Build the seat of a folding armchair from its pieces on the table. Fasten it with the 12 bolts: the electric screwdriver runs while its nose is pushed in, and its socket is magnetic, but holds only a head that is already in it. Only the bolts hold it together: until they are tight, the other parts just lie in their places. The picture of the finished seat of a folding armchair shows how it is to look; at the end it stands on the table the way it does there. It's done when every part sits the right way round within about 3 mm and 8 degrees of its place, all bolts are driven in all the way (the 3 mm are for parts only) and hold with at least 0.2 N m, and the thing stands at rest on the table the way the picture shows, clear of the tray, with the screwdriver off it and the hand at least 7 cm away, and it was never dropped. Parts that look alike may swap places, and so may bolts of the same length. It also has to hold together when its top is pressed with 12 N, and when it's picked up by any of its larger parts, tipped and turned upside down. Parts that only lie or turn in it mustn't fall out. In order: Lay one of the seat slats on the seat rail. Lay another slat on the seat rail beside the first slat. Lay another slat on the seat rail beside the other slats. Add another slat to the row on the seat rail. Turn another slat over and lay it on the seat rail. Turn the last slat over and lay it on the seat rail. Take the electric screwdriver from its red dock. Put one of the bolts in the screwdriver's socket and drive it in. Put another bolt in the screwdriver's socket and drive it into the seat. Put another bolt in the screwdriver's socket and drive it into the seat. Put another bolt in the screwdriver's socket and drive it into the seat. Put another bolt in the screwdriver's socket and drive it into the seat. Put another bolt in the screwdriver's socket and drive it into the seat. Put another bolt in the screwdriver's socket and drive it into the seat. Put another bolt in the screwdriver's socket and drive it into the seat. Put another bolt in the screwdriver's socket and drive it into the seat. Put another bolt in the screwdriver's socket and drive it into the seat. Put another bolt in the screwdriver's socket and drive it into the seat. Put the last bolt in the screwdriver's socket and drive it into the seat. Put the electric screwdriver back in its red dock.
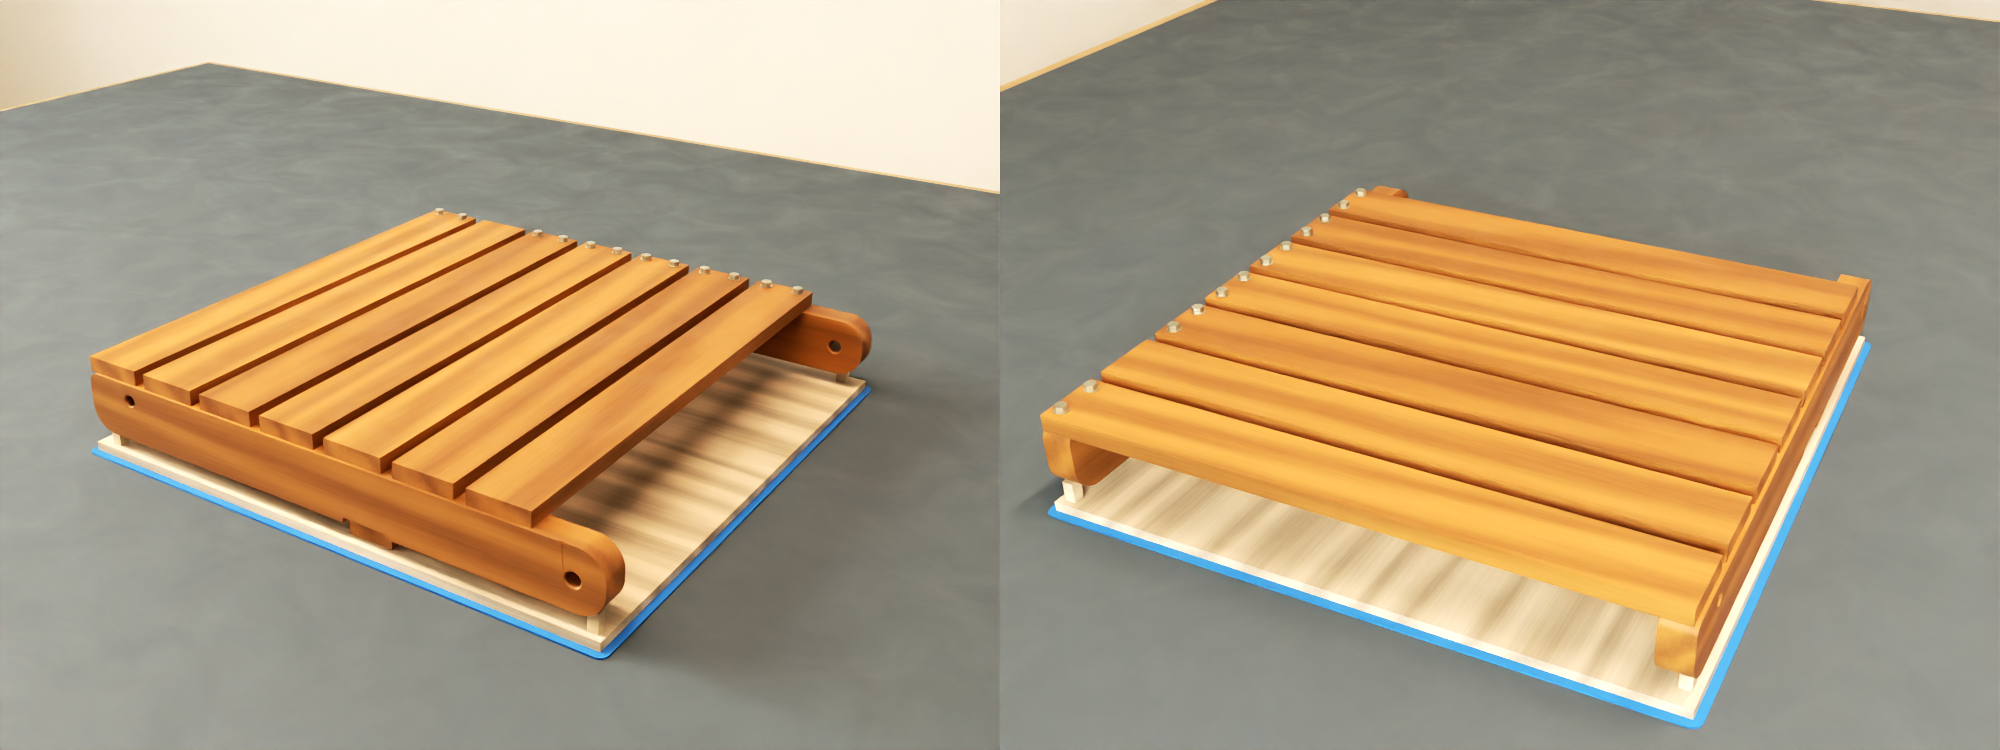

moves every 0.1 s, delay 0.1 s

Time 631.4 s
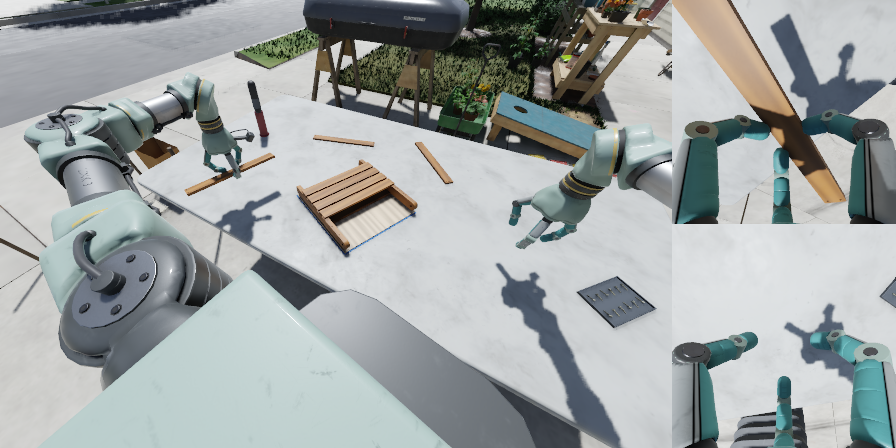C551 R620612334500600500527499404066t500459643i536521643m465521643e610547264 L415614399500600500569500428036t500529633i519486631m481485631e395550331 E539550

L539500486502466501500
L541500485502463500500
L542499484502462500500
L541498483503461499500
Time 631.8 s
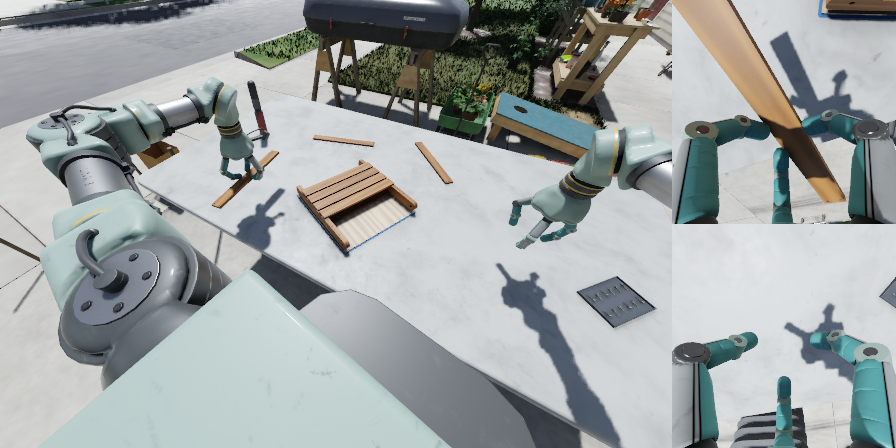C551 R620612334500600500527499404066t500459643i536521643m465521643e610547265 L427614395498600502591503459036t500529633i519486631m481485631e395550331 E539550

L541498483503462499500
L540498483503462499500
L540499484503462499500
L539499484503461499500
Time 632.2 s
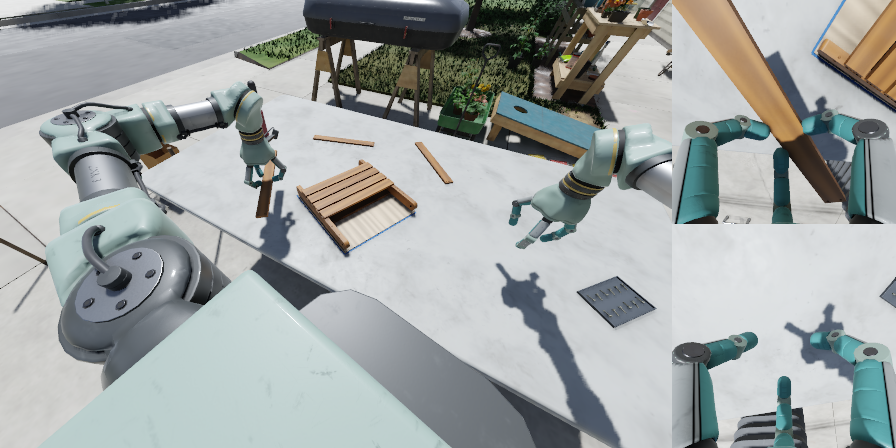C551 R620612334500600500527499404066t500459643i536521643m465521643e610547265 L445614388496600505599503514036t500529633i519486631m481485631e398550334 E539550

L539500484503461499500
L540500484503462498500e521498517
L541500484503462498500
L541499484504462498500
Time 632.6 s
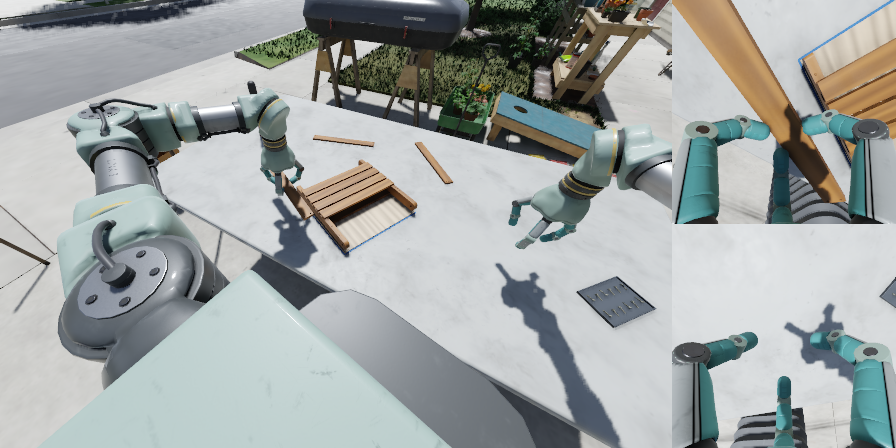C551 R620613334500600499527499404066t500459643i536521643m465521643e609548265 L460615383495600507580500560036t500529633i519486631m481485631e404551339 E539551

L542500483504461498500
L542499484504462498500
L542500484504462497500e533502519
L541500485505462497500
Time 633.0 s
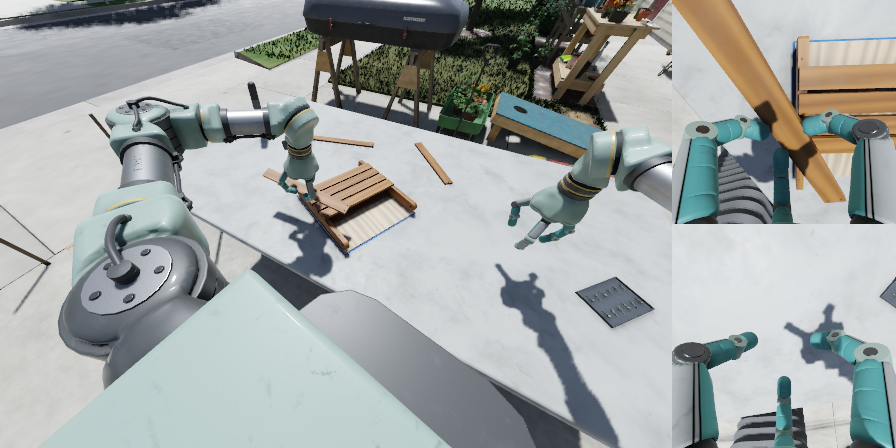C551 R620613334500600499527499404066t500459643i536521643m465521643e609548265 L476616377493599509541495591035t500529633i519486631m481485631e413552346 E539550

L541500484505462497500
L541501483505462497500
L541501483505462496500
L540502484505462496500
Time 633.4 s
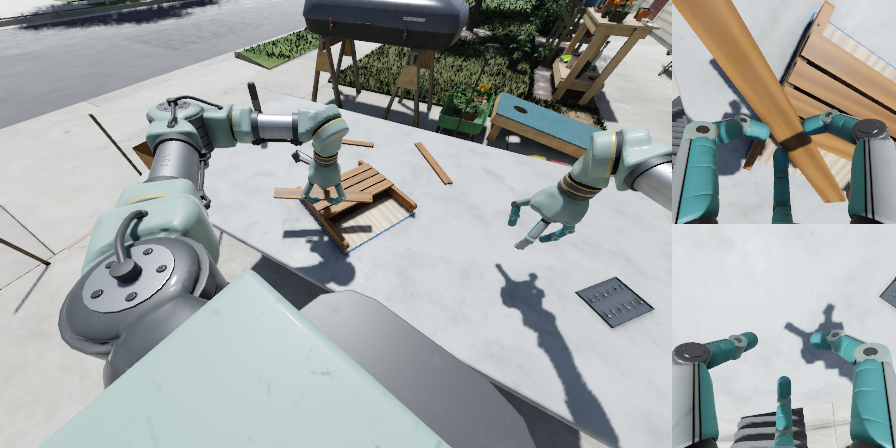C551 R620613334500600500527499404066t500459643i536521643m465521643e609548265 L492617372492599512492488599035t500529632i519486631m481485631e426553352 E539550

L537502485505462496500
L532504487504465496500
L522511491503478498500
L512516495502490499500
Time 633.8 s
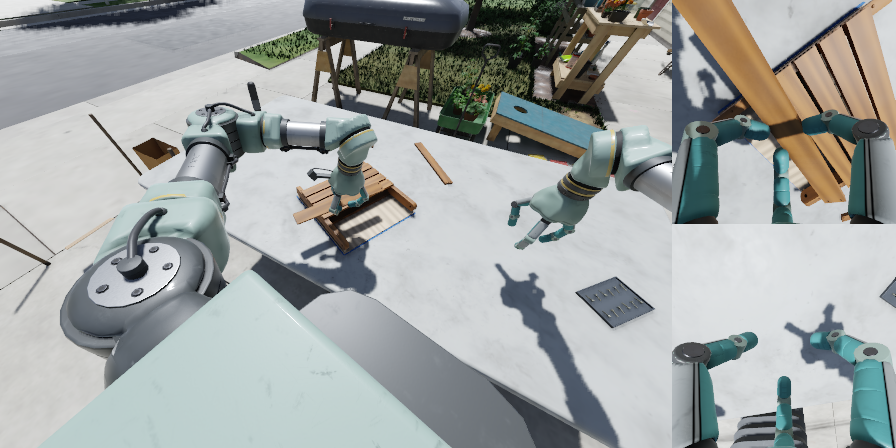C551 R620613334500600500527499404066t500459643i536521643m465521643e609548265 L506619367491599513447484583035t500529632i519485631m482485631e439558356 E539550

L504516497
L501510497
L500504497
hold
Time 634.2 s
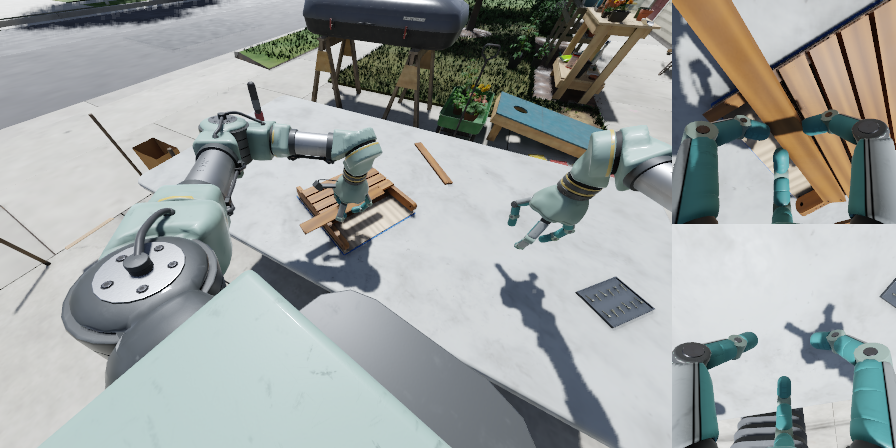C551 R620613334500600500527499404066t500459643i536521643m465521643e609548265 L508625367490599514443483581035t500529632i519486631m482485631e443562356 E539550

hold
hold
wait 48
L501499499
L503499501
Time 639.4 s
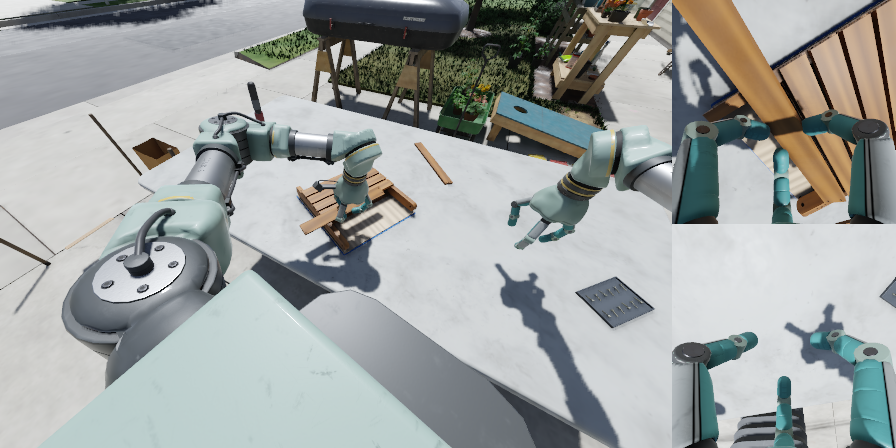C551 R620613334500600500527499404066t500459643i536521643m465521643e609548265 L508625366490599514444483581035t500529632i519486631m482485631e443562356 E539550

L508500503
L515501508501500501500
L523503512
L528503516502500501500
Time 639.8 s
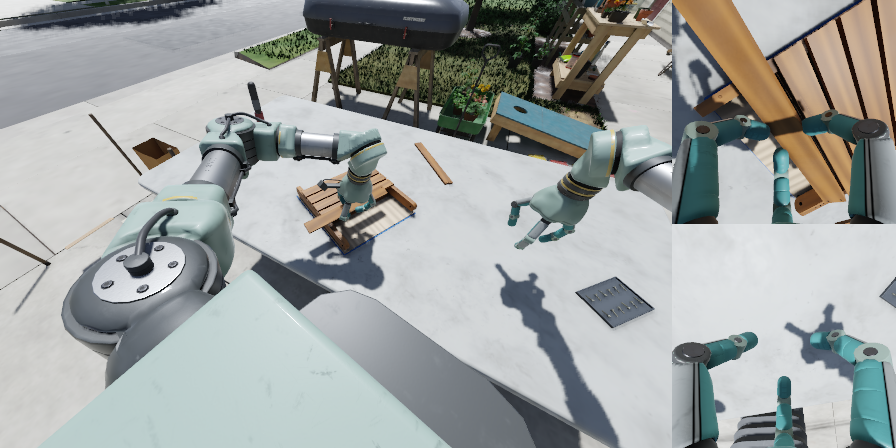C551 R620613334501600500527499404066t500459643i536521643m465521643e609548265 L512626369490598514444482581035t500529632i519486631m482485631e446562357 E539550

L530503518
L530504518502501500500
L528505516502501500500
L520506510
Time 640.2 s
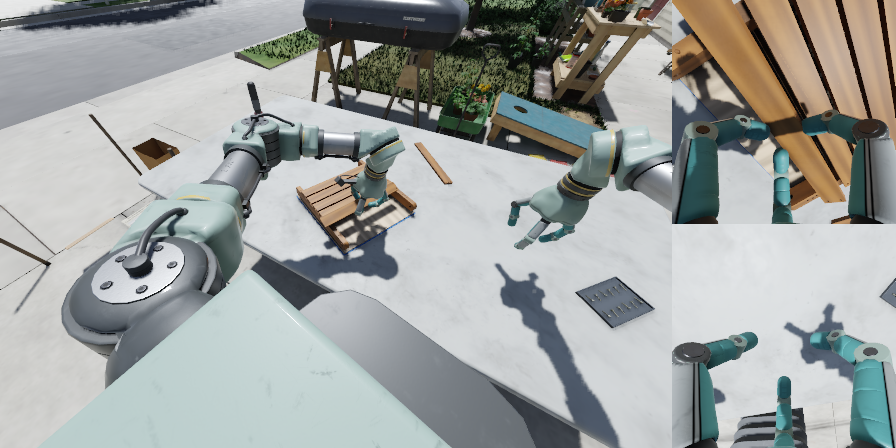C551 R620613334500600499527499404066t500459643i536521643m465521643e609548265 L521628375489598515444481581035t500529632i519486631m482485631e457563357 E539550

L510505505
L503504501
L500502500
L499500499
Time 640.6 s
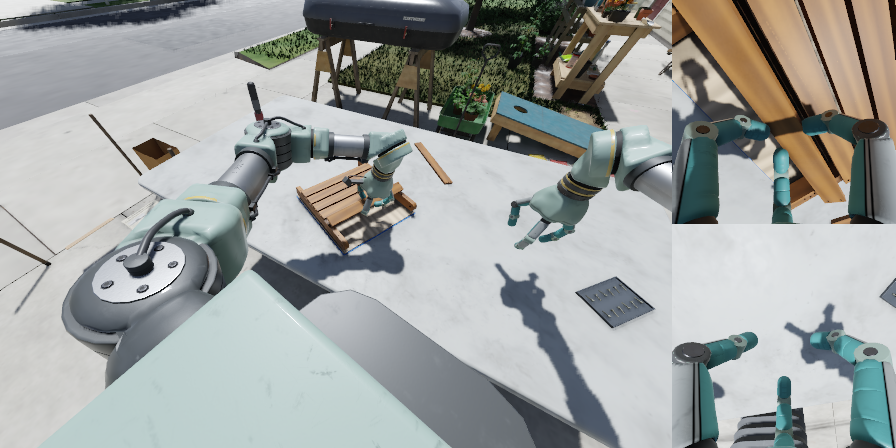C551 R620613334500600500527499404066t500459643i536521643m465521643e609548264 L527631378489598517445480581035t500529632i519486631m482485631e463565357 E539550

hold
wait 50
L500499499
L499500499499500500500
L499501499
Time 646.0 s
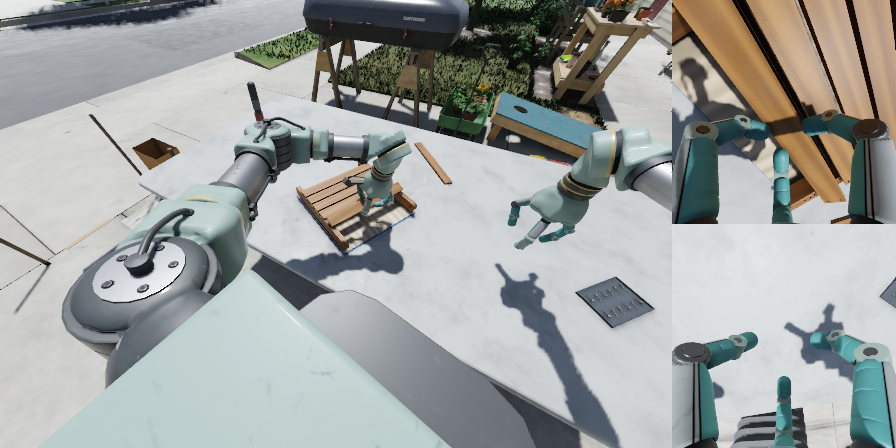C551 R620613334500600500527499404066t500459643i536521643m465521643e609548264 L526631379489598517445480581035t500529632i519486631m482485631e463565357 E539550

hold
L500500499
L500500499
L499500498
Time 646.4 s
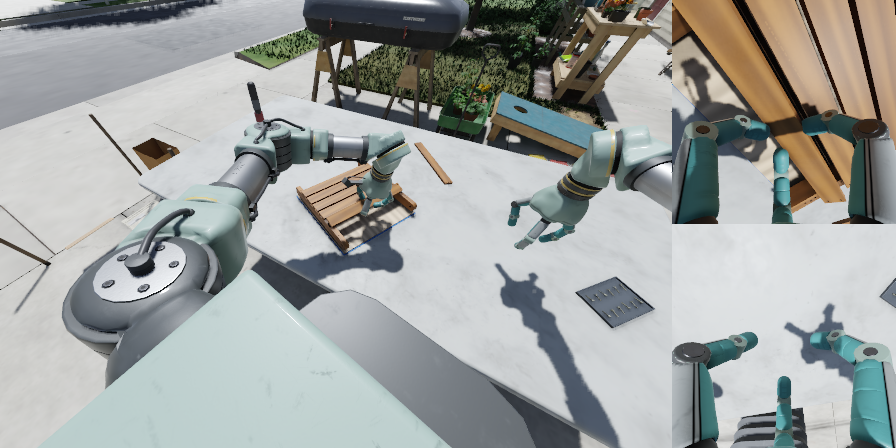C551 R620613334500600500527499404066t500459643i536521643m465521643e609548264 L526632379489598516445481581035t500529632i519486631m482485631e463566357 E539550

L499500498
L499500498
L499500499
L500501499
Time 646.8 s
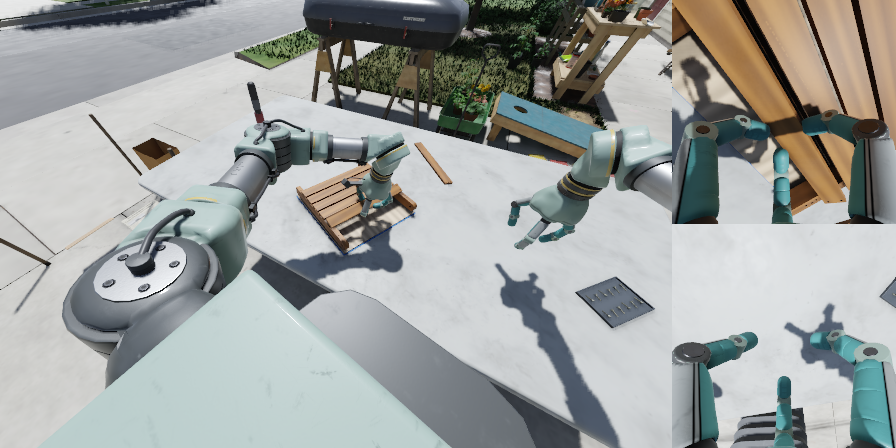C551 R620613334500600500527499404066t500459643i536521643m465521643e609548264 L526633378489598516445481581035t500529632i519486631m482485631e463566357 E539550

hold
L500498499
hold
hold
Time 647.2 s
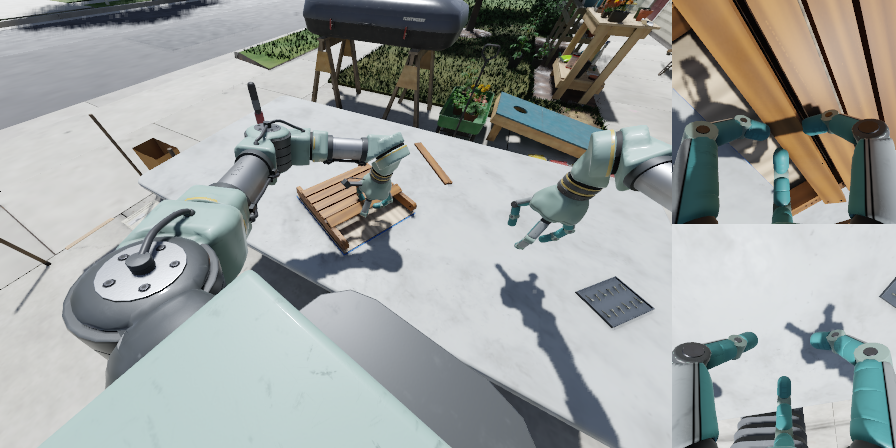C551 R620613334500600500527499404066t500459643i536521643m465521643e609548265 L526633379489598516445481581035t500529632i519486631m482485631e463566357 E539550

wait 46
Lm502504498
Lt500495499i499504499m500503500
Lt500499501i504501502m495500502
Lt500504503i509498504m490497505
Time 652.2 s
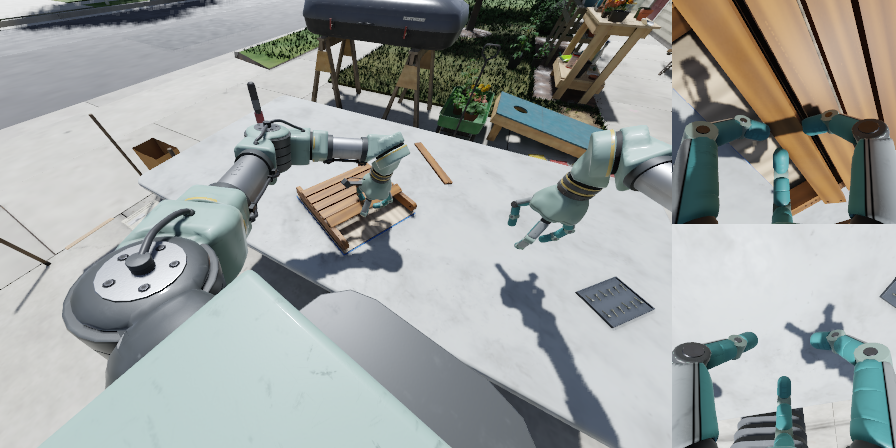C551 R620613334500600500527499404066t500459643i536521643m465521643e609548265 L526633379489598516445481581035t500529633i519485631m482485631e463566357 E539550

L500499498t500504502i511497504m489497504
Lt500504501i510497503m490498503
Li505498501m496499501
Li501500500m499500500
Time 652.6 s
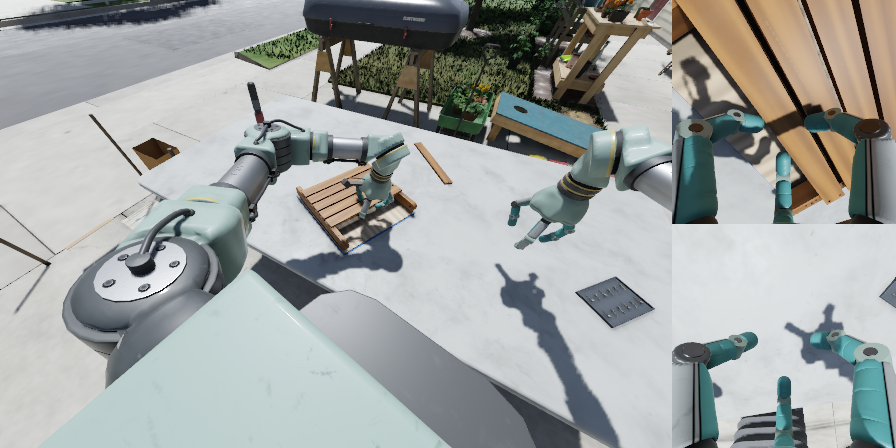C551 R620613334500600500527499404066t500459643i536521643m465521643e609548265 L526633379489598516445481581051t500533635i529483635m471483635e463566357 E539550

hold
L500498499
L500497500
hold
hold
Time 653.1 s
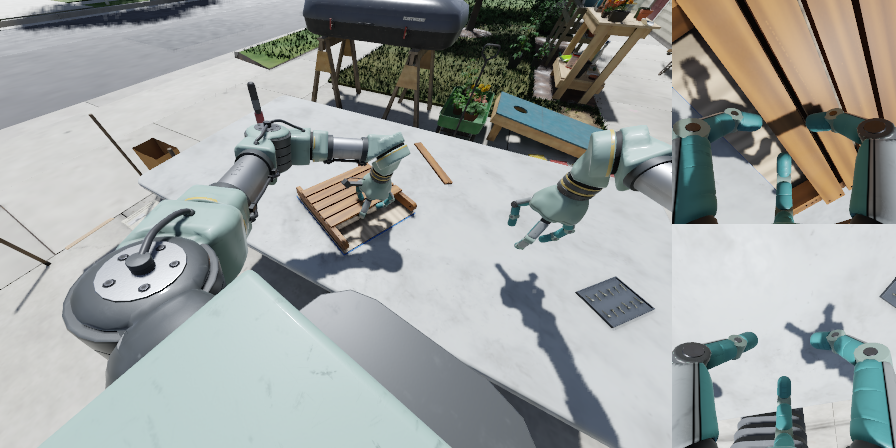C551 R620613334500600500527499404066t500459643i536521643m465521643e609548265 L526633379489598516445481581054t500535635i530483635m470483635e463566357 E539550

hold
L500498498
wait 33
L500498499
L500498500
hold
L499498500
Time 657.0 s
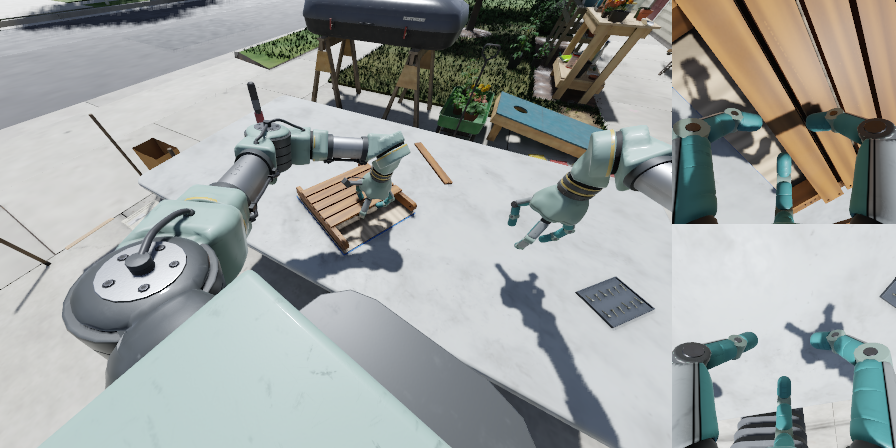C551 R620613334500600500527499404066t500459643i536521643m465521643e609548265 L526632379489598516445481581054t500535635i530483635m470483635e463566357 E539550

L499499500
hold
L499499500
hold
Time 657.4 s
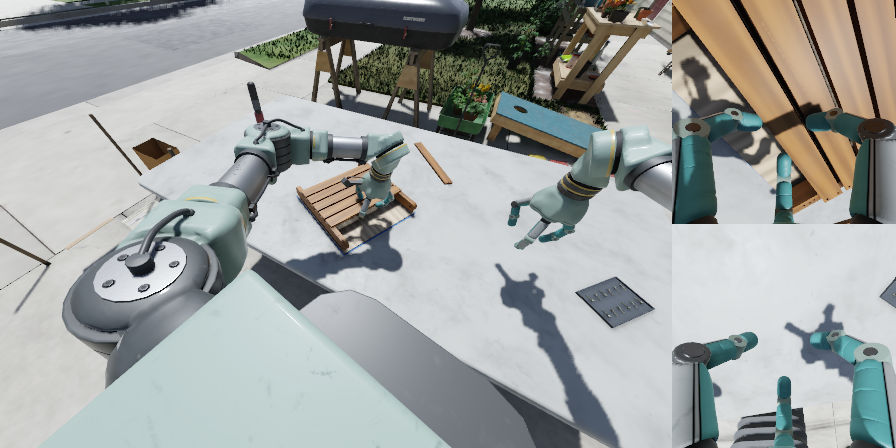C551 R620613334500600500527499404066t500459643i536521643m465521643e609548265 L526632379489598516445481581054t500535635i530483635m470483635e463566357 E539550

hold
hold
Lt500499500
hold
hold
hold
hold
Lt500500501
hold
Lt500501501
hold
Lt500501500
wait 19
Lt500501500
hold
hold
hold
Li500500501m500500501
L500498498
L501497497t500501501i501499502m499500502
L501494496t500501500
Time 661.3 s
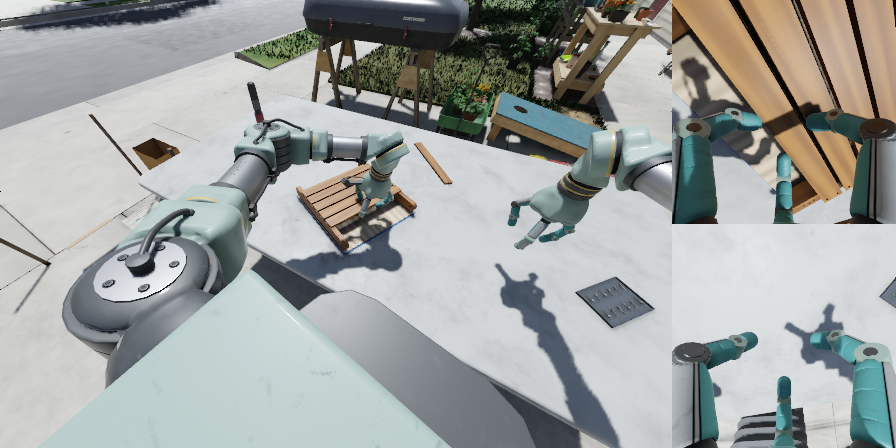C551 R620613334500600500527499404066t500459643i536521643m465521643e609548265 L526632379489598516445481581054t500535635i530483636m470482636e463566357 E539550

L501491497t500500501
L500490497t500500501
L499491498
L499488498
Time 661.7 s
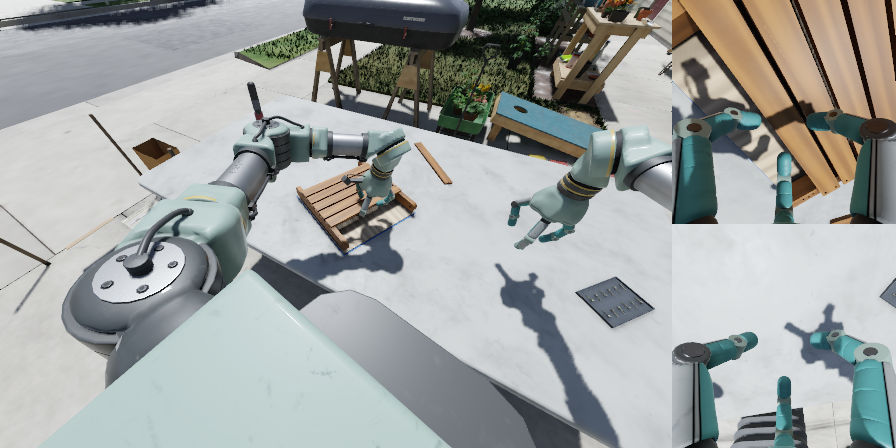C551 R620613334500600500527499404066t500459643i536521643m465521643e609548265 L526630379489598516445481581056t500536637i531482638m469482637e463565357 E539550

L498484499t500501502i501500502m499499502
L490483491498500498500i501500501
L479487480496500497500t500502502i502499502m498499502
L469492471494500496500t500501502i502499502m498499502
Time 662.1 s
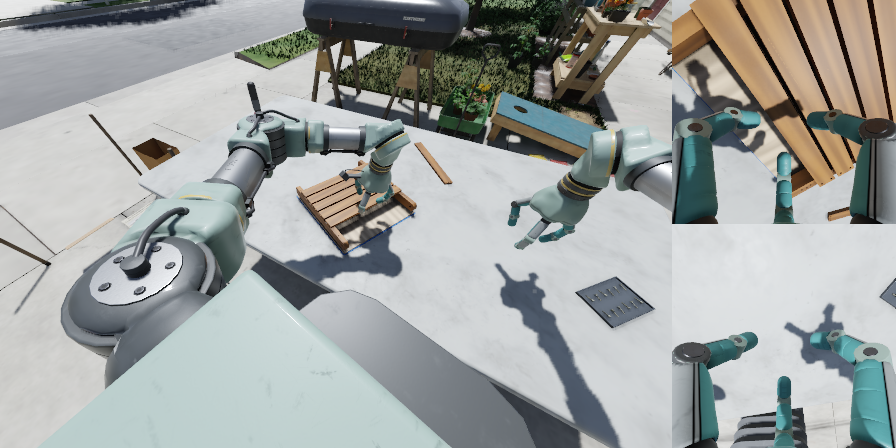C551 R620613334500600500527499404066t500459643i536521643m465521643e609548264 L523625377490598514444483581058t500537639i532482639m468481639e460562358 E539550

L466495466493500495500t500501501
L466496464492500495500t500503503i502499503m498499503
L468495465493500495500t500502502i501499502m499499502
L474496472494500497500t500502502i501499502m499499502
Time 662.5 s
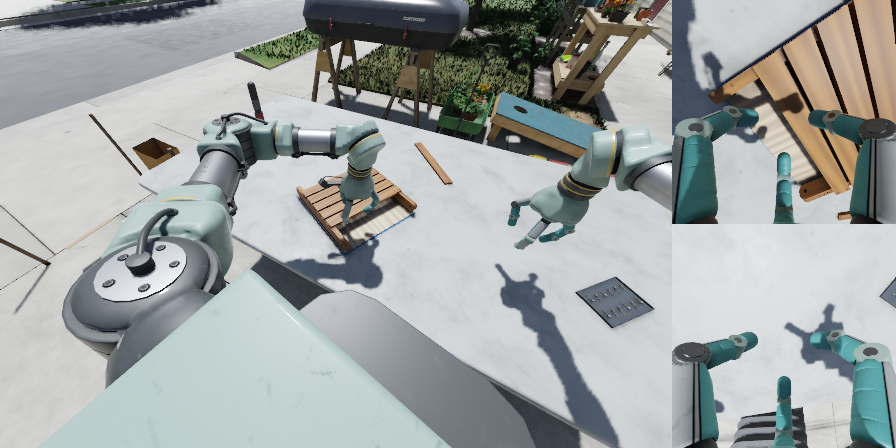C551 R620613334500600500527499404066t500459643i536521643m465521643e609548264 L513623366496600507444492582063t500539641i535480641m466480641e444563356 E539550

L482496481495501498500t500501501
L491497490
hold
hold
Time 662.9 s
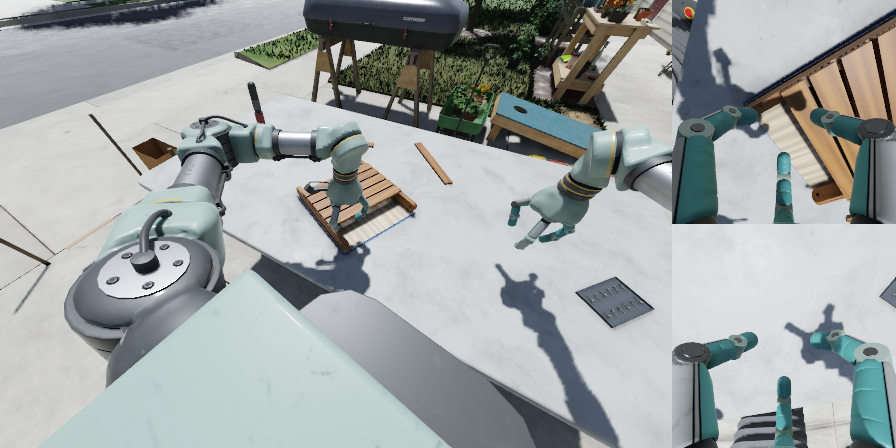C551 R620613334500600500527499404066t500459643i536521643m465521643e609548265 L505622358500600501444499583067t500541643i536479643m464479643e435563354 E539550

hold
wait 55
L500497499
L499490499
L499481499
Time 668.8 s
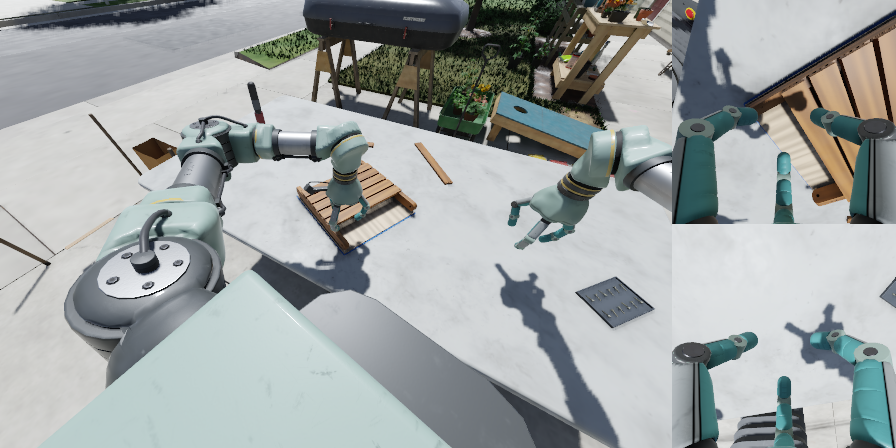C551 R620613334500600500527499404066t500459643i536521643m465521643e609548265 L505622358500600501444499583067t500541643i536479643m464479643e435563354 E539550

L499474500
L499473500
L499481500
hold
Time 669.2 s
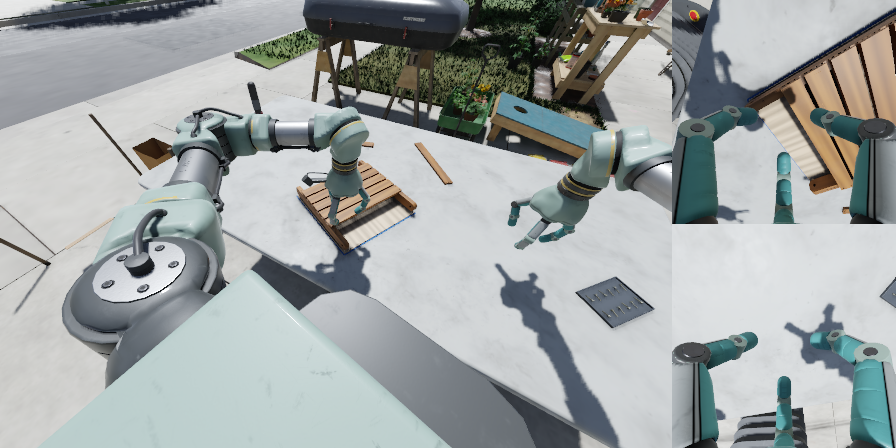C551 R620613334500600500527499404066t500459643i536521643m465521643e609548265 L505614359500600501444499583067t500541643i536479643m464479643e434559354 E539550

L500497499
hold
hold
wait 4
B500500498
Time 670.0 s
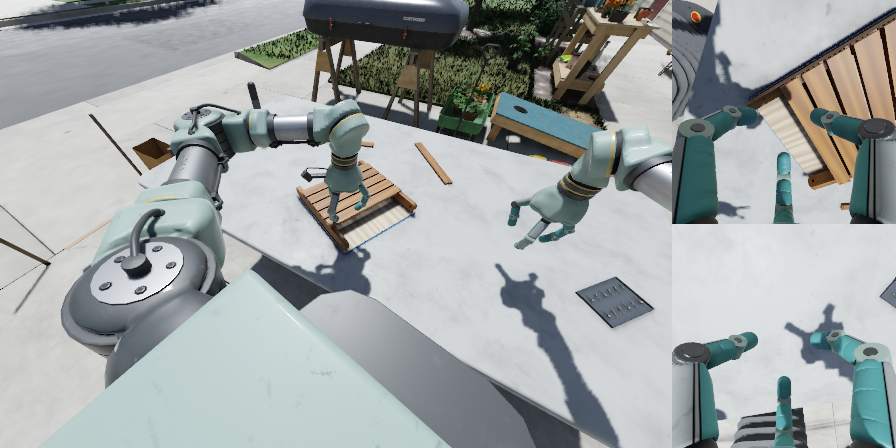C551 R620613334500600500527499404066t500459643i536521643m465521643e609548265 L505612359500600501444499583067t500541643i536479643m464479643e434558354 E539550

B500499489
B501498474
L501498498 B502496459
B502495447
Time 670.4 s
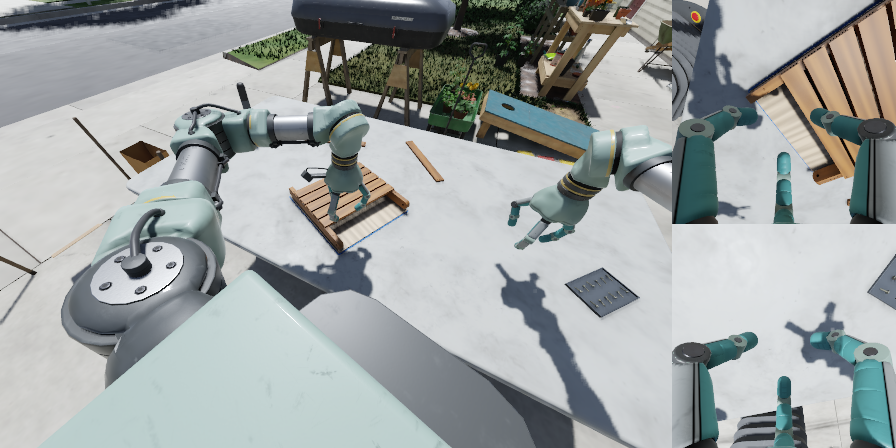C551 R620613334501600499527499404066t500459643i536521643m465521643e609548266 L505612359500600500444500583067t500541643i536479643m464479643e433558353 E539550

B502494438
B502494432
B502493429
B502493429
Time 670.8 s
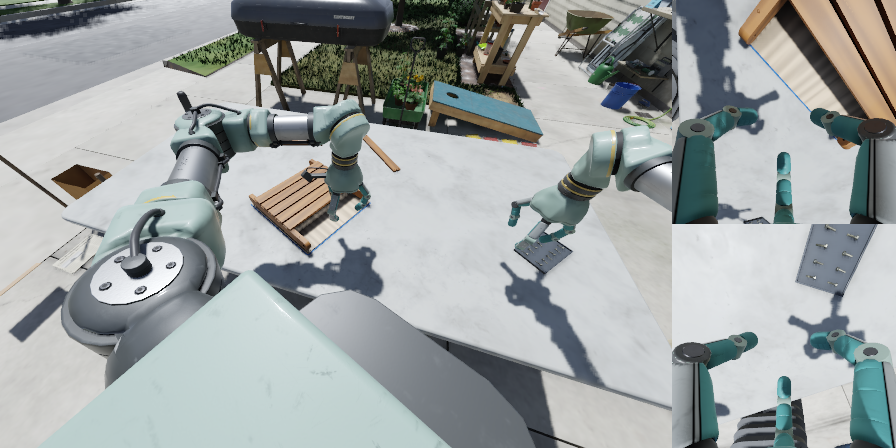C551 R620613334500600499527499404066t500459643i536521643m465521643e609548264 L505612359499600500444499583067t500541643i536479643m464479643e434558354 E539550

B502494433
B501495440
B501495451
B501497464
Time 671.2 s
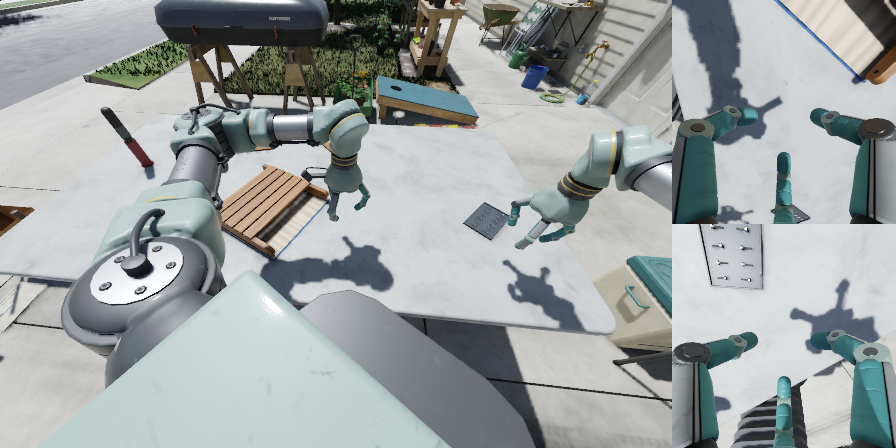C551 R620613334500600500527500404066t500459643i536521643m465521643e608548267 L504612359499600500444499583067t500541643i536479643m464479643e431558353 E539550

B501498479
B501499490
B502500488
B504501475
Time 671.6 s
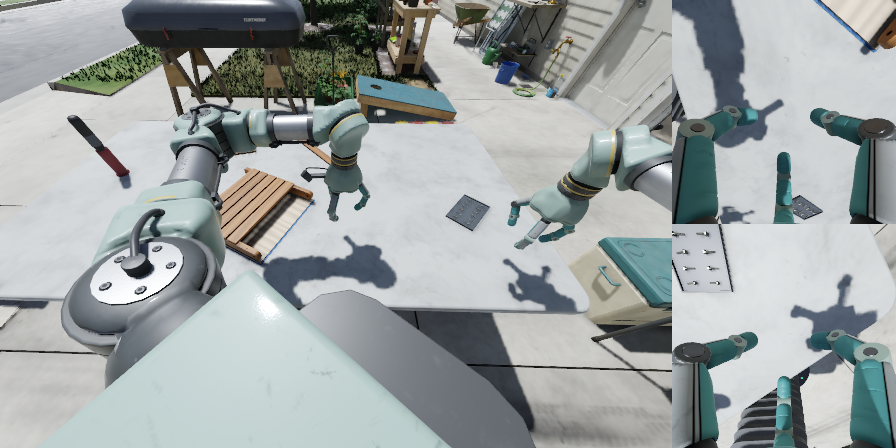C551 R620613334500600500527500404066t500459643i536521643m465521643e609548265 L504612359499600501444499583067t500541643i536479643m464479643e433558354 E539551

B506502460
B508502447
B510501437
B511501431
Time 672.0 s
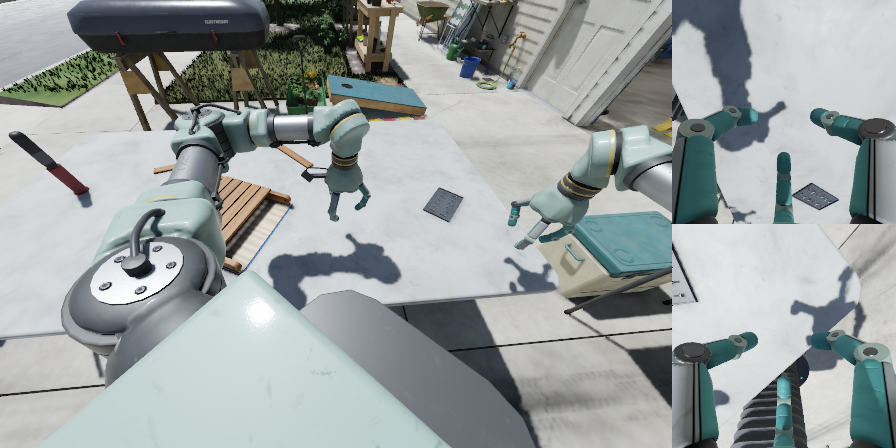C551 R620613334501600499527499404066t500459643i536521643m465521643e608548267 L505612359500600500444499583067t500541643i536479643m464479643e431558352 E539550

B511501429
B511502430
B510502434
B508501442
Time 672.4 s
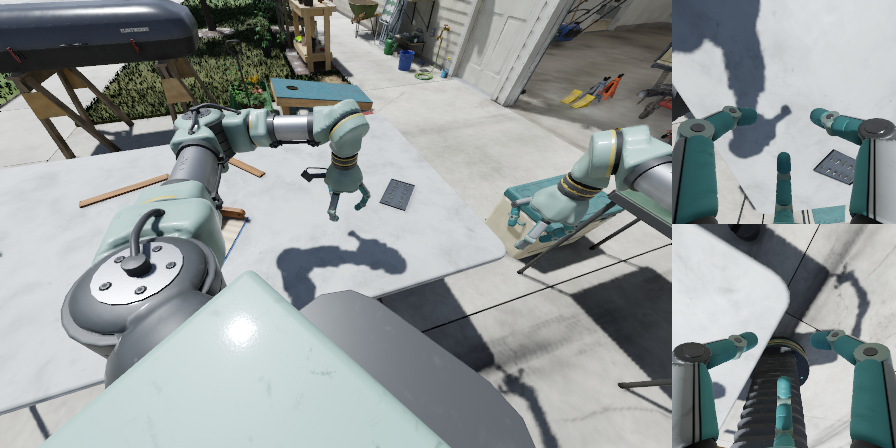C551 R620613334500600500527500404066t500459643i536521643m465521643e608548267 L504612359499600501444499583067t500541643i536479643m464479643e430558352 E539550

B507501453
B505501467
B503500482
hold
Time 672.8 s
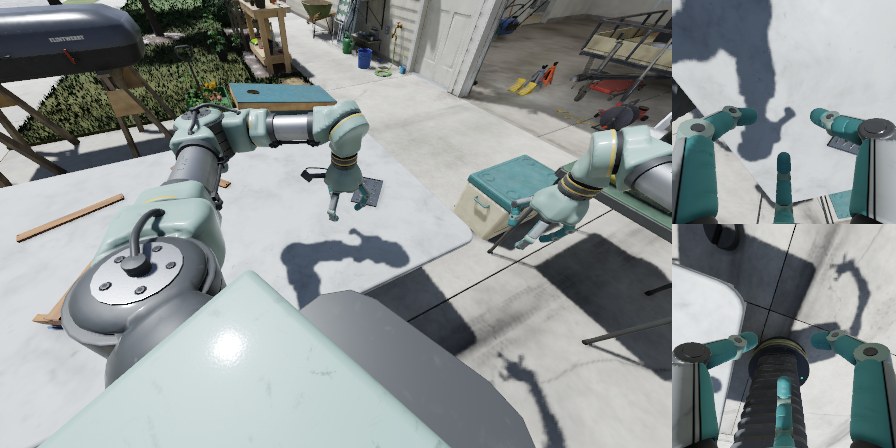C551 R620613334500600500527500404066t500459643i536521643m465521643e608548265 L504612359499600500444499583067t500541643i536479643m464479643e433558354 E539550

hold
hold
hold
hold
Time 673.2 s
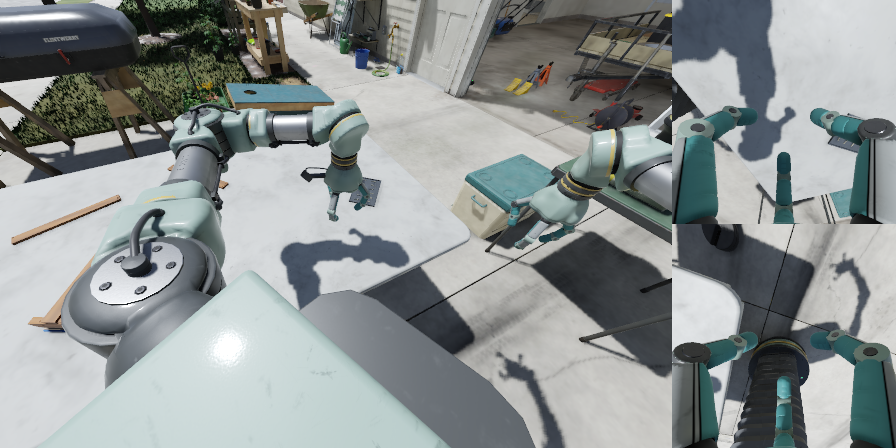C551 R620613334501600500527499404066t500459643i536521643m465521643e609548265 L504612359500600501444499583067t500541643i536479643m464479643e434558354 E539550

hold
hold
hold
hold
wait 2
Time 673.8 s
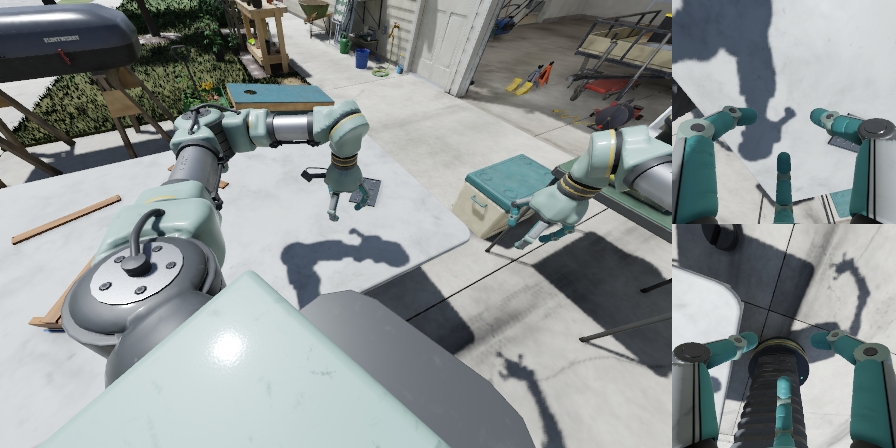C551 R620613334500600500527499404066t500459643i536521643m465521643e609548265 L504612359500600501444499583067t500541643i536479643m464479643e434558354 E539550

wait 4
E509500
E534500
E567500
E599500
E620500
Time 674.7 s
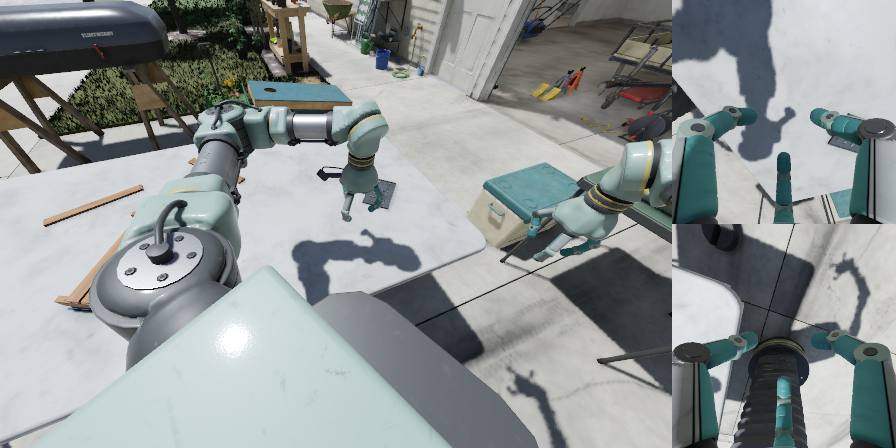C551 R631613319500600499515499401066t500459643i536521643m465521643e612548252 L519612357500600501454499589067t500541643i536479643m464479643e449558361 E546550

E625500
E614500
E586500
E551500
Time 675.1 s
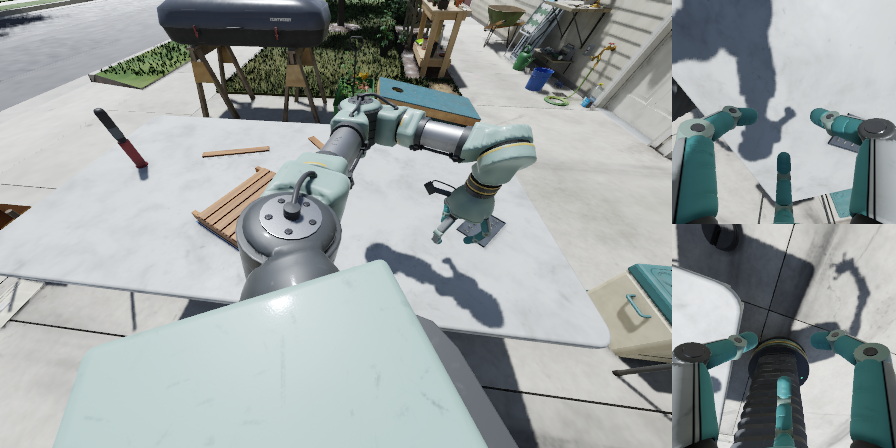C550 R658613244500600499465499406066t500459643i536521643m465521643e608548194 L579612332500600501504499600067t500541643i536479643m464479643e519558370 E575550

hold
hold
hold
hold
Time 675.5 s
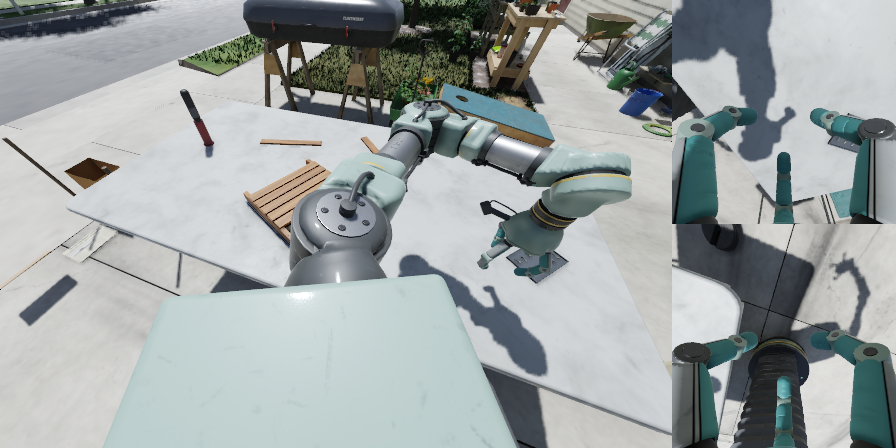C550 R658613216500600499449499414066t500459643i536521643m465521643e600548176 L595612316500600501521499598067t500541643i536479643m464479643e543558364 E585550

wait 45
L497499504501499500500
L495499512502498501500t500499499i499501499m501501499
L490500526504496501500t500496499i496503499m504503499
L487501540506494502500t500494499i492505498m508505498
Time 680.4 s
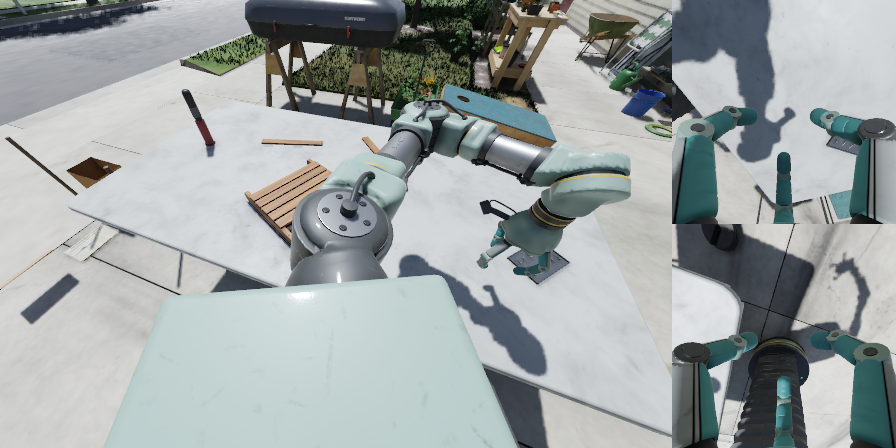C550 R657613216500600499449499414066t500459643i536521643m465521643e600548175 L595613318500600502520498598066t500541643i535479643m465479643e543558365 E585550

L485503550508493502500t500492498i490506497m510506497
L485503555508492502500t500495498i494503497m506503497
L485504556508492502500t500497498i496502498m504502498
L485504555509492502500i499500499m501500499
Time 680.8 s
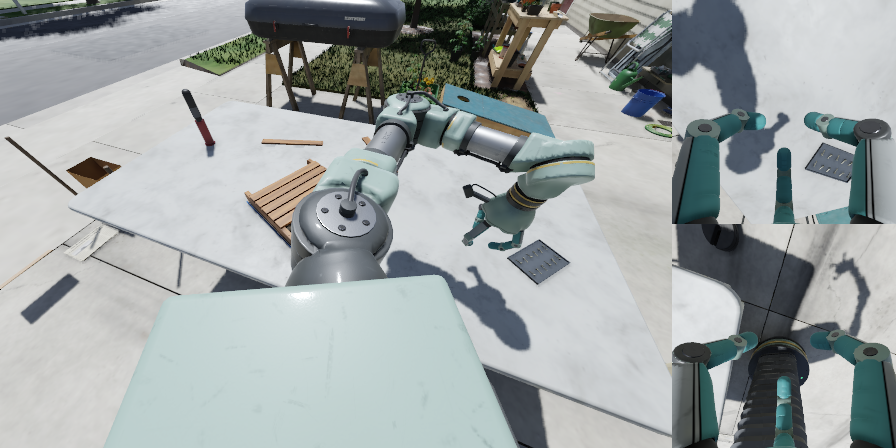C550 R658613216500600499449499414066t500459643i536521643m465521643e600548175 L590614336497599510512490599046t500533641i526485640m474485640e533556369 E585550

L483505555509492502500t500499499i499501499m501501499
L481505555509492501500t500500499i500500499m500500499
L479505556509492501500t500499498i499501498m501501498
L479504556510492501500
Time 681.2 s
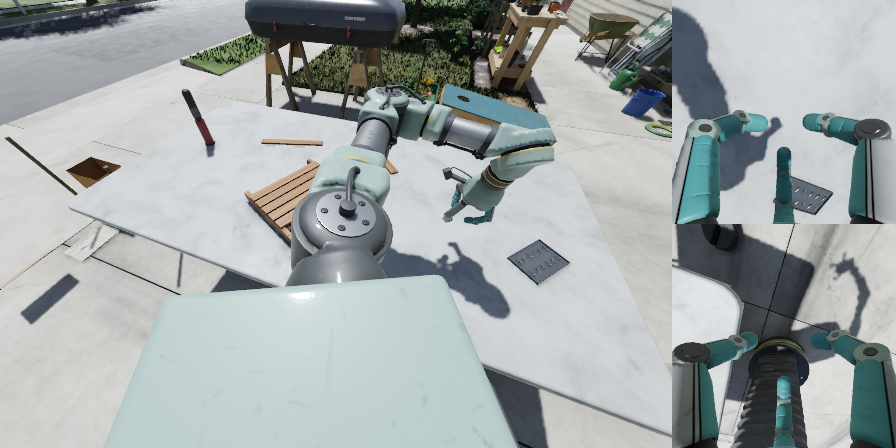C550 R658613216500600499449499414066t500459643i536521643m465521643e600548175 L584617358492598520502480598043t500532639i525486638m475486639e522554373 E585550

L481504556510492501500t500498497i498501497m502501497
L482505556510493501500t500499498i499500498m501500498
L483504555509493500500t500503499i502499496m498499496
L484502554509493500500t500504500i507496500m493496500
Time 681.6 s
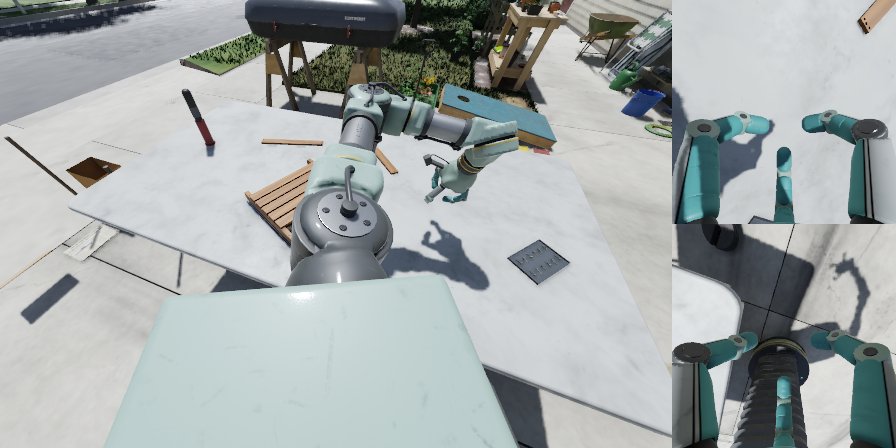C550 R658613216500600499449499414066t500459643i536521643m465521643e600548175 L577619377489595529493470595040t500530636i523487636m477487636e514554375 E585550

L484501554510492500500
L484502554510492500500
L484503555510493499500
L485504555510493499500
